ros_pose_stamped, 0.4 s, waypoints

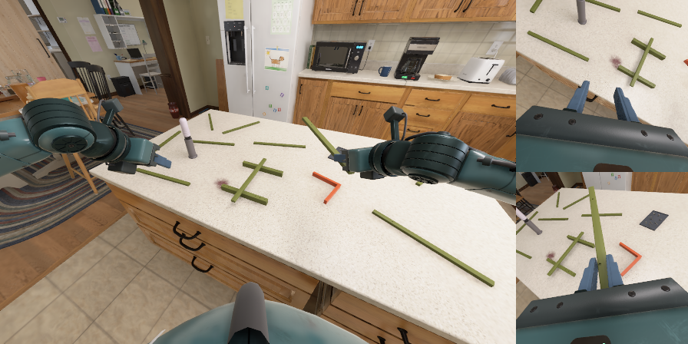R 495 -248 264, 83 14 -54, 17 -99 0, 17. L 491 248 261, 63 -11 -77, -17 -99 0, 45. Base. Head -2 39. Camera 115 -4 526, 78 -3 -63, -4 -100 0
right_pose: {position: {x: 0.4953, y: -0.2481, z: 0.2641}, orientation: {x: -0.874, y: -0.074, z: -0.479, w: 0.041}}
right_gripper: {position: 0.0170}
left_pose: {position: {x: 0.4914, y: 0.2484, z: 0.2614}, orientation: {x: 0.937, y: -0.078, z: 0.340, w: 0.029}}
left_gripper: {position: 0.0452}
base: {forward: 0.0000, left: 0.0000, turn_left: 0.000}
head: {pan: -0.037, tilt: 0.678}

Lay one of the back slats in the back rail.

right_pose: {position: {x: 0.4956, y: -0.2477, z: 0.2643}, orientation: {x: -0.874, y: -0.074, z: -0.479, w: 0.040}}
right_gripper: {position: 0.0083}
left_pose: {position: {x: 0.4917, y: 0.2488, z: 0.2610}, orientation: {x: 0.937, y: -0.078, z: 0.340, w: 0.029}}
base: {forward: 0.0137, left: 0.0485, turn_left: -0.083}
